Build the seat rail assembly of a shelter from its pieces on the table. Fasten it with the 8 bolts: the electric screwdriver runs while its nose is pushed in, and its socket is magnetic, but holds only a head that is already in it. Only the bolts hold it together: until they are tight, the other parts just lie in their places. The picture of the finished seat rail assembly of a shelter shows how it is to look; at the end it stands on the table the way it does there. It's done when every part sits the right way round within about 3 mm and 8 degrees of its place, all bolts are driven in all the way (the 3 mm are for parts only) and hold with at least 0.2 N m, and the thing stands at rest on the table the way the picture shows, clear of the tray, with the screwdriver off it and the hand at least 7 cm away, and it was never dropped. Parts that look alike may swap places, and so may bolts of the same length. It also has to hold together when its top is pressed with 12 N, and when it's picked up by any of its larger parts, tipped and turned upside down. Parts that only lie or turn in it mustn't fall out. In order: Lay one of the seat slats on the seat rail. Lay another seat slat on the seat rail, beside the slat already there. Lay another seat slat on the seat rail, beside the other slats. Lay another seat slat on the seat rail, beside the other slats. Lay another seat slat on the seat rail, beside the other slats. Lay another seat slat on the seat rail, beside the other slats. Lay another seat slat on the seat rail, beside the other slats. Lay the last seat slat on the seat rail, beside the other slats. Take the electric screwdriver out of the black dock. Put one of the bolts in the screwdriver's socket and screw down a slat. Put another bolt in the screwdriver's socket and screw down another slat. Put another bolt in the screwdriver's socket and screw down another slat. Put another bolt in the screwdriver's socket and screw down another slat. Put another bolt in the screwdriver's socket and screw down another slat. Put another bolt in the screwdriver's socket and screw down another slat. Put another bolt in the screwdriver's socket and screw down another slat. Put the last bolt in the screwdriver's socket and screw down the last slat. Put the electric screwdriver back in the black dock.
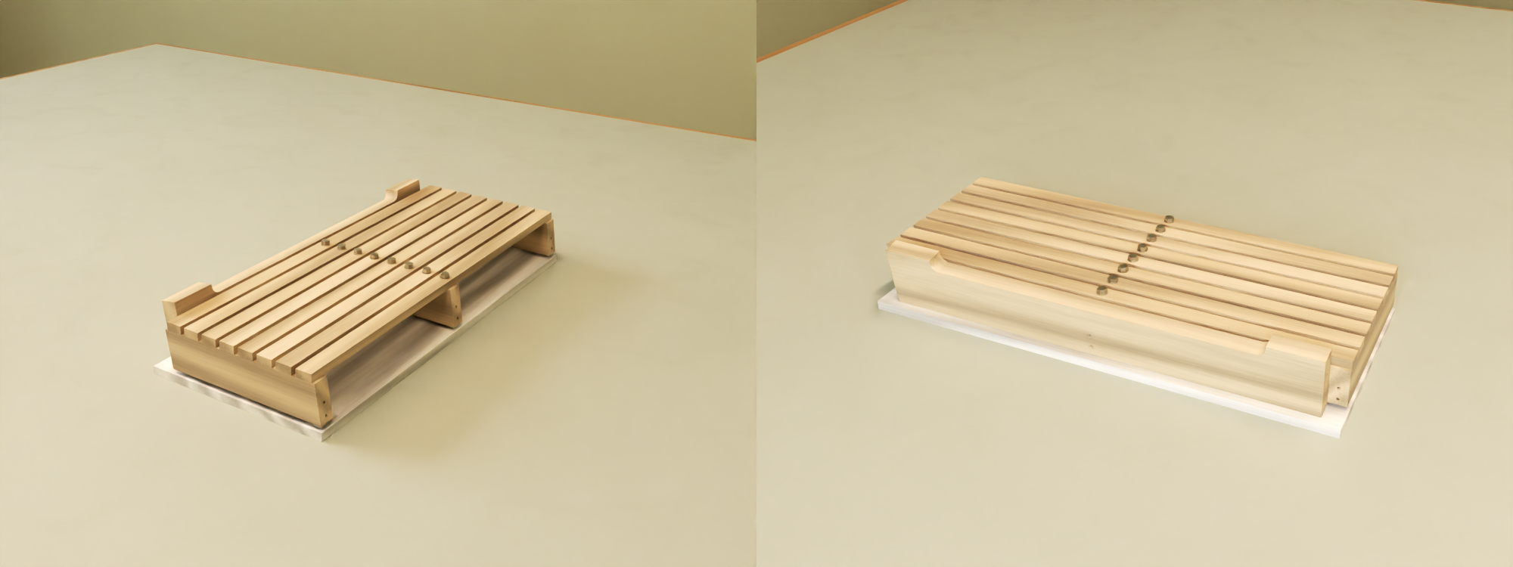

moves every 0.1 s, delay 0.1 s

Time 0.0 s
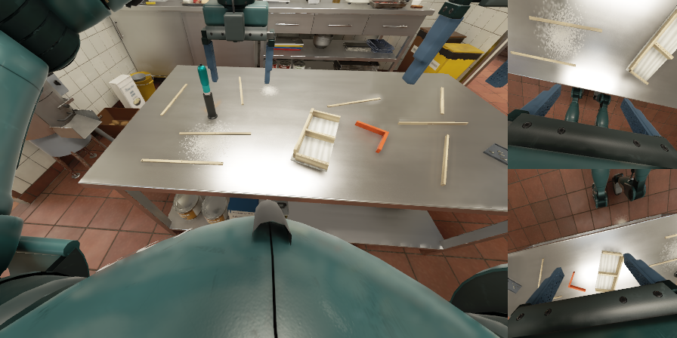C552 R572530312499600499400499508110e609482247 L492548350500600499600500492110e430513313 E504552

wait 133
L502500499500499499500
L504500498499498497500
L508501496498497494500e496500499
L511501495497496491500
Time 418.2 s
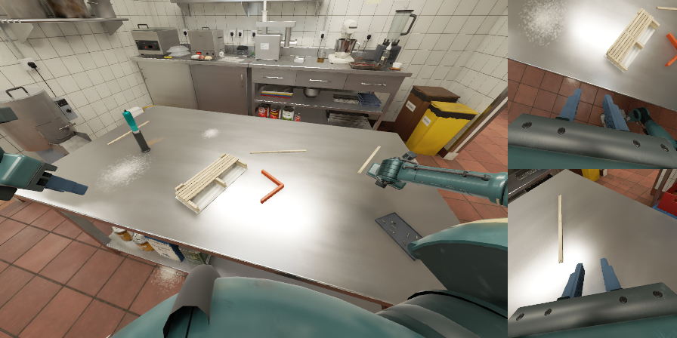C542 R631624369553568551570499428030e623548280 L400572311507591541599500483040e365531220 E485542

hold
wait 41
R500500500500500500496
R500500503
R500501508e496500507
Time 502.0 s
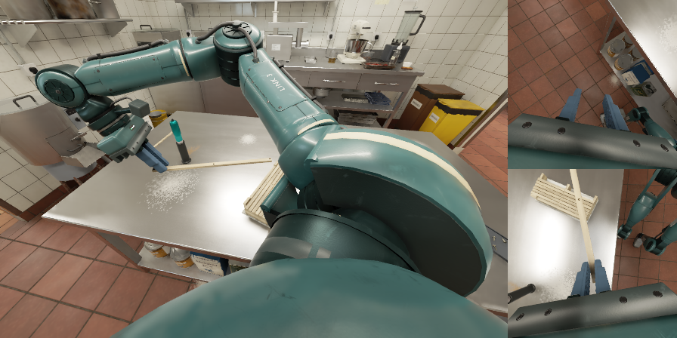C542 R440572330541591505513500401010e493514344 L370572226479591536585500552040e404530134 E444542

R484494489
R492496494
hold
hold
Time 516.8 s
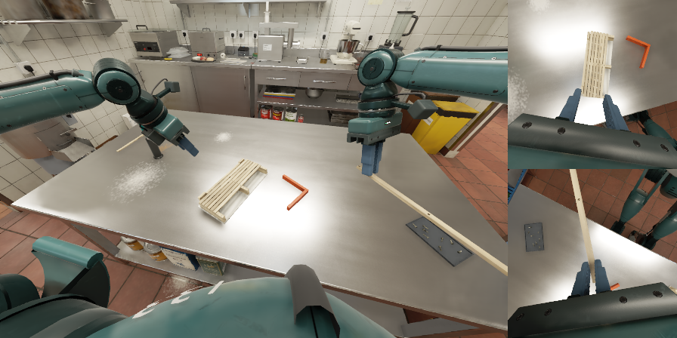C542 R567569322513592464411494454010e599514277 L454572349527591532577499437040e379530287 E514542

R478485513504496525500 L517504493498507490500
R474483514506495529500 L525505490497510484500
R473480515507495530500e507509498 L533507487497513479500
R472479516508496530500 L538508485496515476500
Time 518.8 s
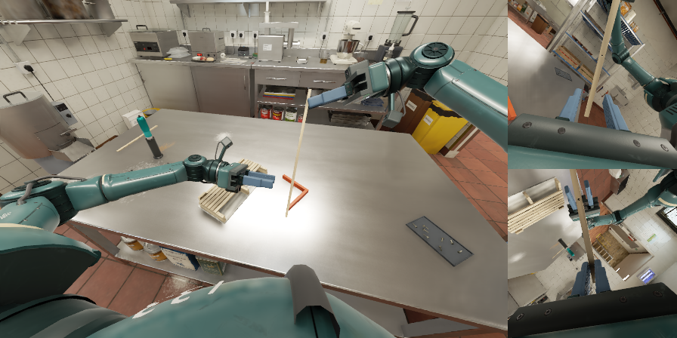C542 R530537344406535502479450416010e608540276 L513580325597500475478450416040e395570299 E514542

hold
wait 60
L501498500500500500484
L503495501
L506490504e505503502
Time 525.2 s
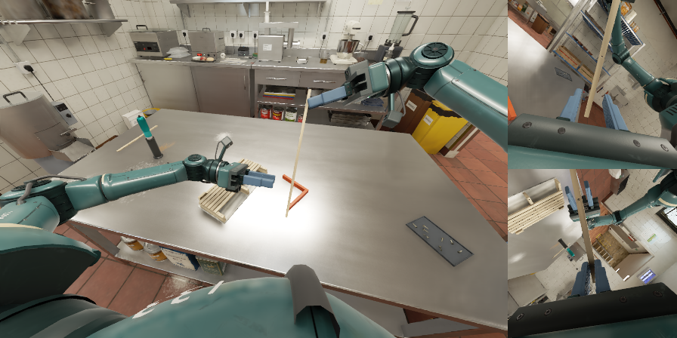C542 R530537344406535502479450416010e608540276 L513579325597501475478450416034e395569300 E514542

Re499503500 L509483507
L512478509e510504507
Re500502500 L513473510e512507509
L514473510e514509510
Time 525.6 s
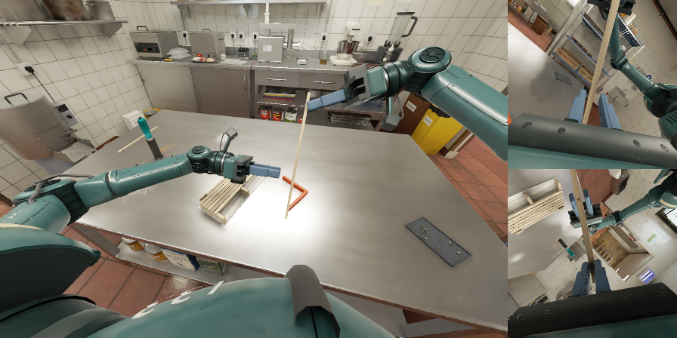C542 R530538344406535502479450416010e608542276 L517572328597501475478450416024e398570302 E514542

L514471510e516503510
L514478507500499500500e516505508
L513484506
L511491503
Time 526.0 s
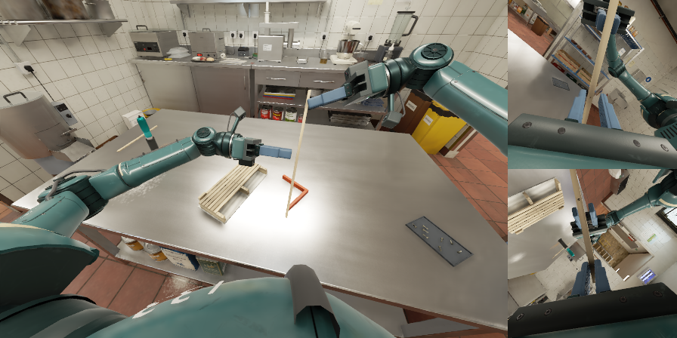C542 R530537344406535502479450416010e608541276 L523561331597501475479450416024e405573306 E514542

L509496500
L507499498
L504500498
L502500499
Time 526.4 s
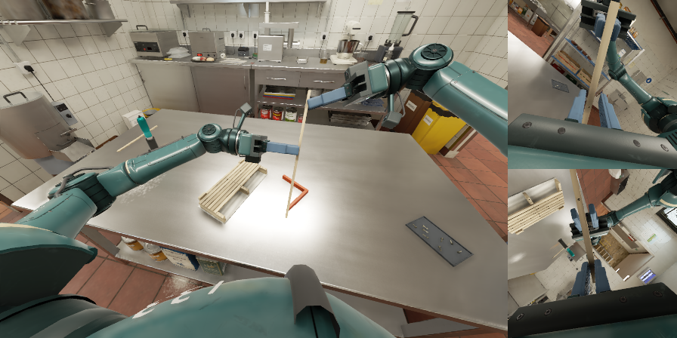C542 R530538344406535502479450416010e608541276 L527560331597501475479450416024e408573308 E514542

hold
L501500500500500500476
hold
hold
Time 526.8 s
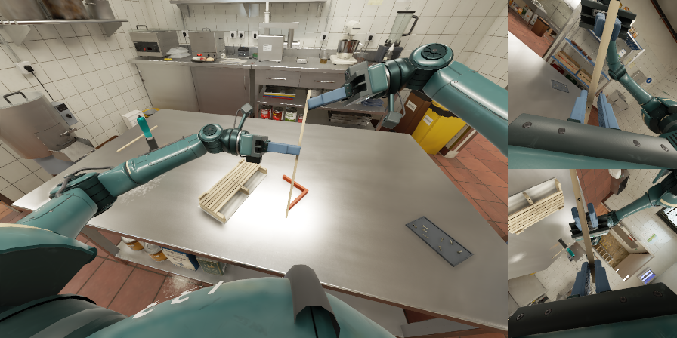C542 R530537344406535502479450416010e608541276 L527560331597501475479450416016e409573308 E514542

hold
hold
hold
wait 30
R500500501501500500520
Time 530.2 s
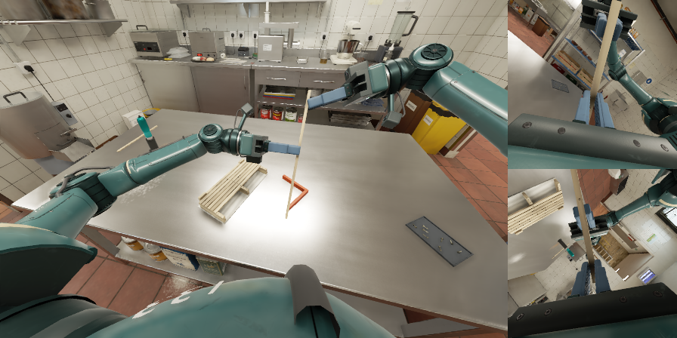C542 R530537344406535502480450416010e608541276 L527560331597501476479449416010e409572308 E514542

hold
R500500500
hold
hold
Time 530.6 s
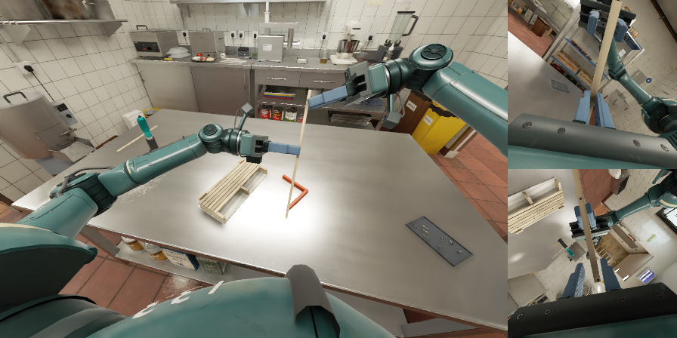C542 R530537344406535502480450416030e608541276 L527560331597501475479450416010e409573308 E514542

R500500500
R502500500
R505498500
R511496500
R518495499499501499500
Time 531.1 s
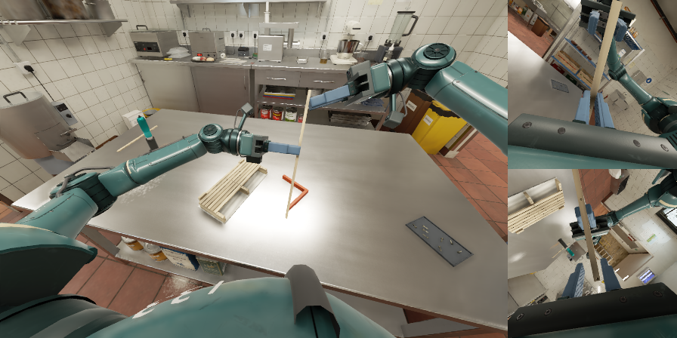C542 R531537344406535502480450416030e608541276 L527560331597501475479450416010e409573308 E514542

R524498496499502497510
R530503491498505493500
R535511487497508489500 L499502501500500501500
R537519484496511485500e525489469 L498505502500499504500
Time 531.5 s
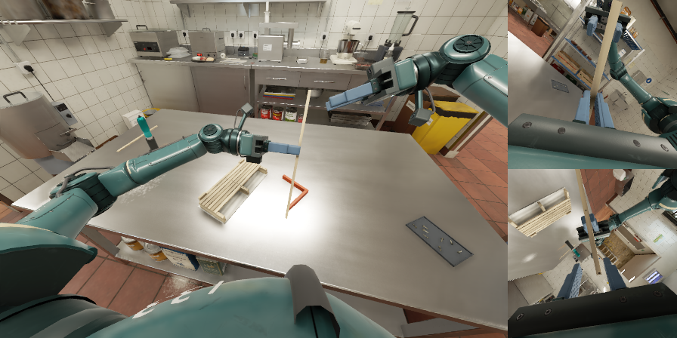C542 R543537342409541506472450418040e613540271 L527560331597501475479450416010e409573308 E514542

R538525481495513482500 L497511506500499509500
R539527479494515480500 L494519510500498516500
R540528478495516480500 L491526514499496522500
R541526477496517481500 L488531516499495526500
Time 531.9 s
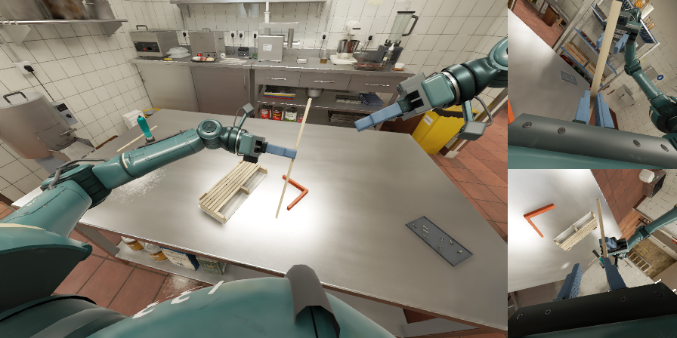C542 R559548334426564519443456430040e623536257 L525566334596517478490447416010e407568309 E514542

R542526477496518481500e515492461 L487534517499494528500
R542526477497518481500 L486534518499493529500e504468511
R542527477498518481500 L485533520500492529500
R542528476498518482500 L485532520501491529500
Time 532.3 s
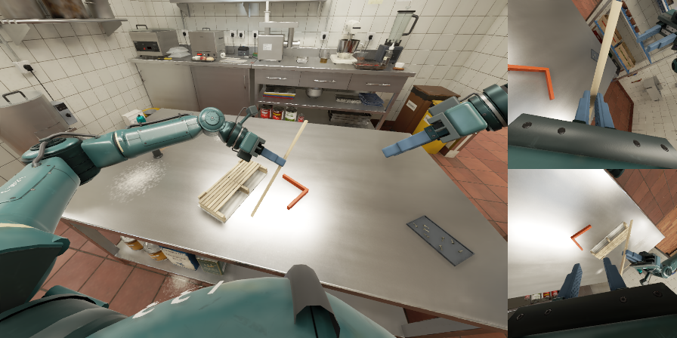C542 R577558324453582533417473451040e630533240 L519579342583554485519447417010e406555313 E514542

R540528477499518483500 L484534519501490529500
R535523479500517485500 L484533520501490529500
R527517483500513488500 L483532520502490528500
R519511489500509491500 L483531520503489528500e528482511
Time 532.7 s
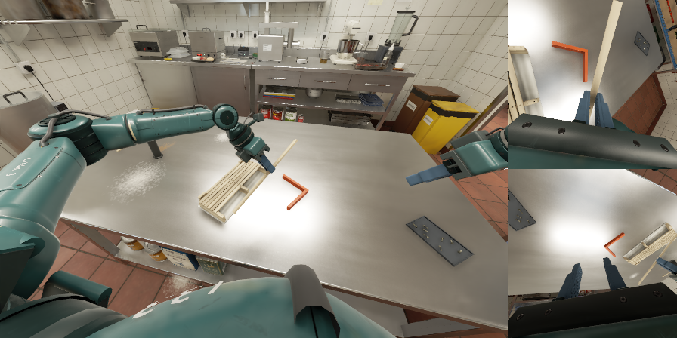C542 R592569314483590540404493474040e633535226 L513594350555583496550463421010e413545318 E514542

R511506494500505495500e501501493 L482530520504488527500
R504503497500502498500 L482529519504488527500e534487510
L481531519505488527500
L482527520506489527500
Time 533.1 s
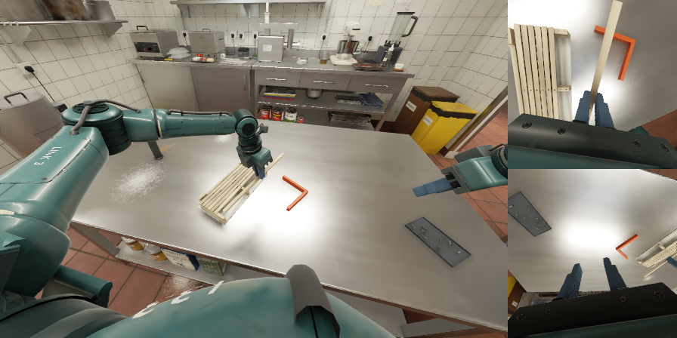C542 R596574312492591541402500481040e633537222 L505609359518598508572492431010e426541322 E514542

L482528517506489525500
L484525516506490522500
L487524513506492518500
L490521509504495513500
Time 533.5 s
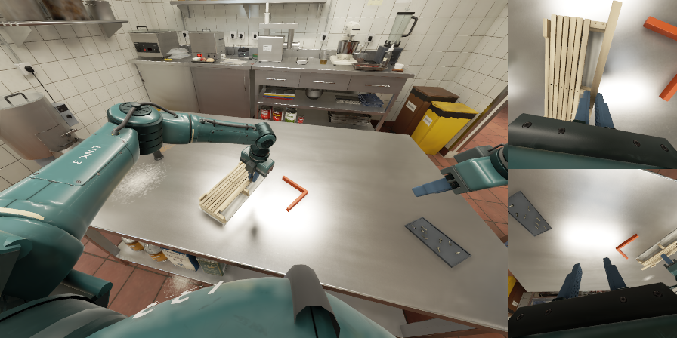C542 R596574312492591541402500481040e633537222 L497620366481597516579525444010e442542325 E514542

L493516505502497507500
L495510503501499503500
L497506502
hold
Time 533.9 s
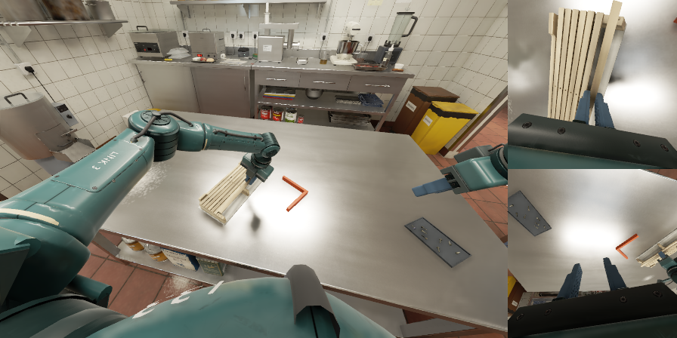C542 R596574312492591541402500481040e633537222 L494626369471594519578534448010e449546325 E514542

hold
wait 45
L500501500
L499503500
L498506500
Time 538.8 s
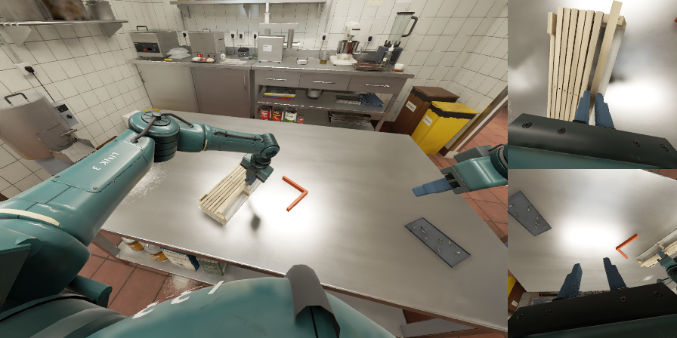C542 R596574312492591541402500481040e633537222 L494626369471594519578534448010e449546325 E514542

L496508501500499500500
L495509502
L496509503
L497507503
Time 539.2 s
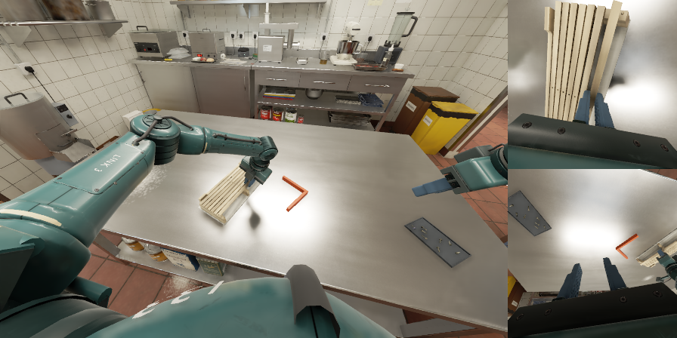C542 R596574312492591541402500481040e633537222 L493629369471594518579534448010e448548324 E514542

L498505502
L499503501
L499502500
hold
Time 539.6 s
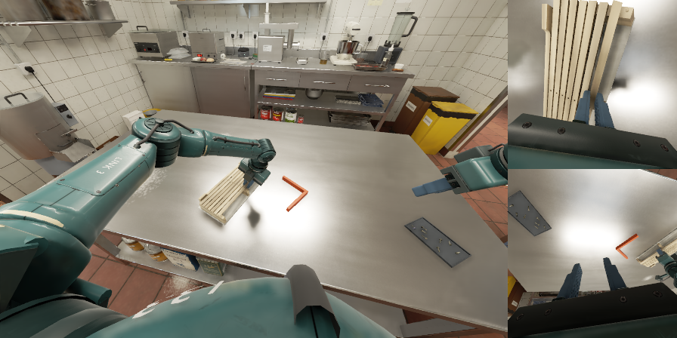C542 R596574312492591541402500481040e633537222 L492632370471594518579534448010e448550324 E514542

hold
hold
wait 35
L500501500500499501500
L499501501
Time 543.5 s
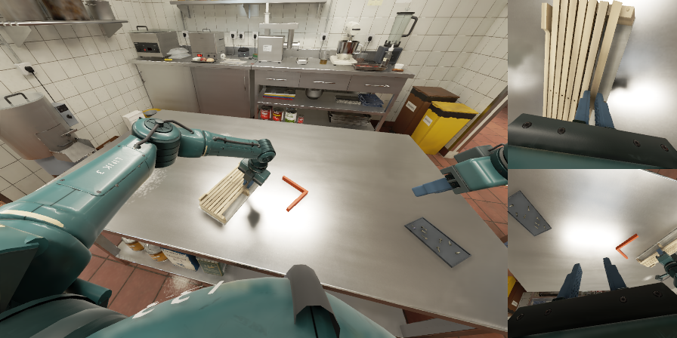C542 R596574312492591541402500481040e633537222 L492632370471594518579534448010e448550324 E514542

hold
L499501500499500500500
hold
hold
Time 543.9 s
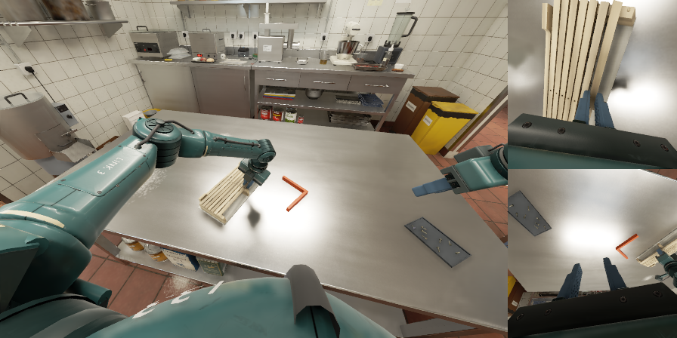C542 R596574312492591541402500481040e633537222 L492632370471594518579534449010e449550324 E514542

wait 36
L500501500499500500515
L500501500499500500509
hold
hold
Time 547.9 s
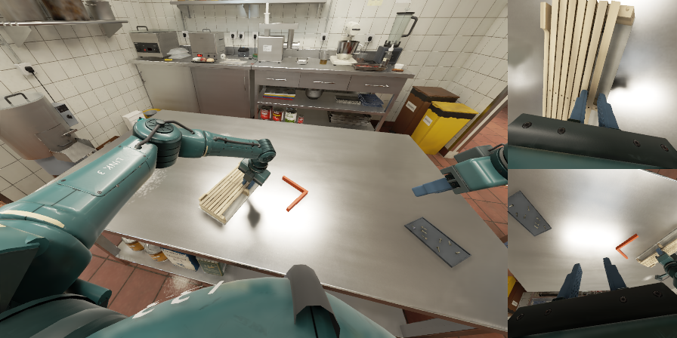C542 R596574312492591541402500481040e633537222 L492632370471594518579534448019e449550324 E514542

L500499500
L500497500
L501493499
L502487497
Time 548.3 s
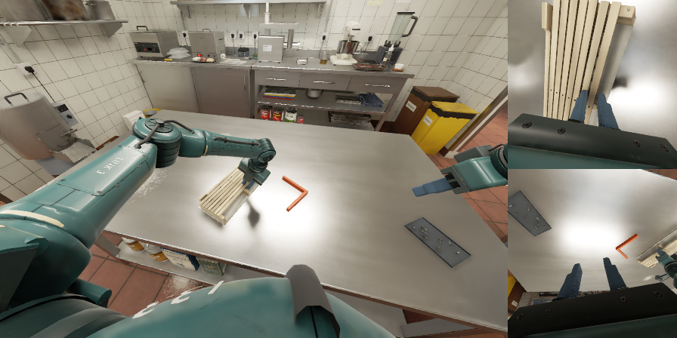C542 R596574312492591541402500481040e633537222 L492631370471594517579534448019e449550324 E514542

L500481494499500498540
L496476491498500495540
L490471488497500493537e468479500
L485469484496500490500
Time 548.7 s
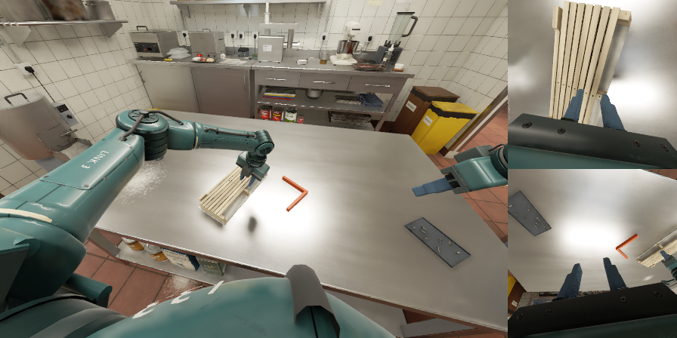C542 R596574312492591541402500481040e633537222 L491623367475596516580529448036e443545325 E514542

L481467482495500488500
L478465481495500488500
L478466482495501488500
L481470485495501489500
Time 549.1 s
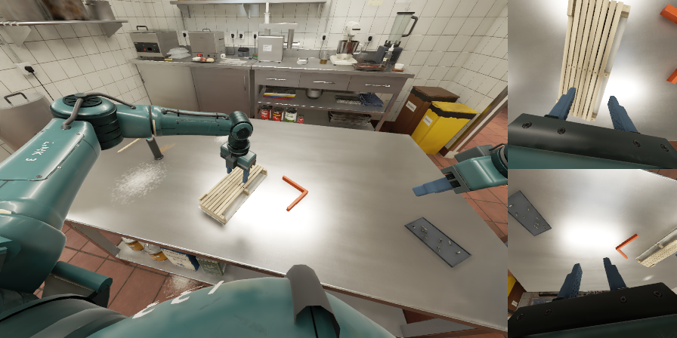C542 R596573312492591541402500481040e633537222 L483608359492599510583512446059e424537322 E514542

L485476488496500492500e470491487
L490483492497500495500
L494490495498500497500
L497496498
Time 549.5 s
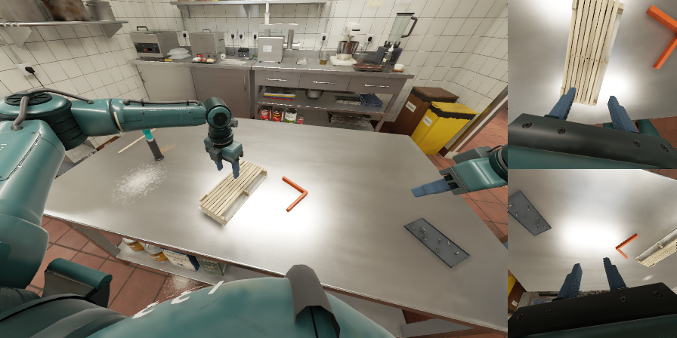C542 R596574312492591541402500481040e633537222 L477600355503600505584501445059e410535317 E514542

hold
hold
hold
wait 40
L500500500500500499460
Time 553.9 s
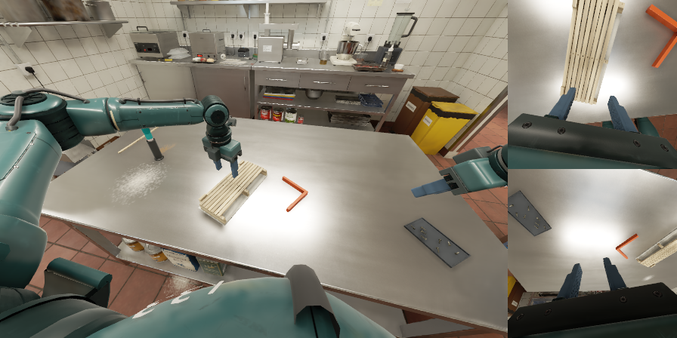C542 R596574312492591541402500481040e633537222 L476599355503600505584500445059e409534316 E514542

L501503501500500500460
L503507503501500502460
L506515507502500506460
L509522511503500508463
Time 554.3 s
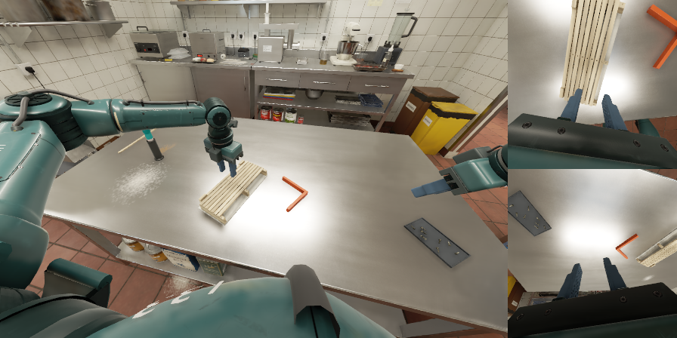C542 R596574312492591541402500481040e633537222 L478601356502600506584502445033e410535317 E514542

L512530513504500510500
L513534515506500512500e538510513
Re500502501 L514537515506500512500
L514535515505500512500
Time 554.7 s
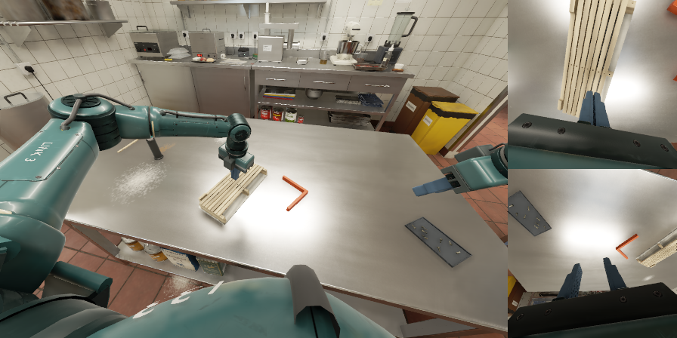C542 R596573312492591541402500481040e633536222 L482612361486598512582519446000e423536322 E514542

L512530512504500510500
L508527509504500508500
L504519506
L502513502501500502500
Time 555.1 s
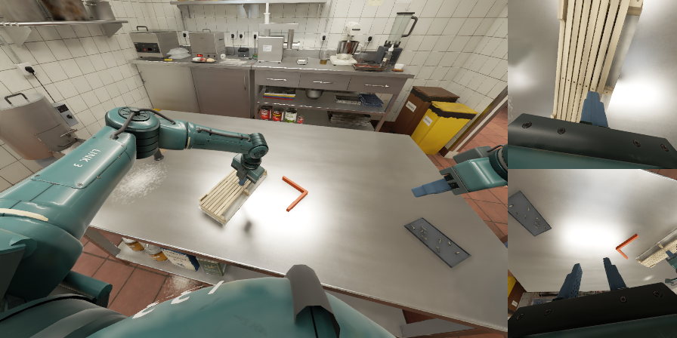C542 R596574312492591541402500481040e633537222 L487626366473595518579533448000e439544325 E514542

L501507501
L501504500
L500502500
hold
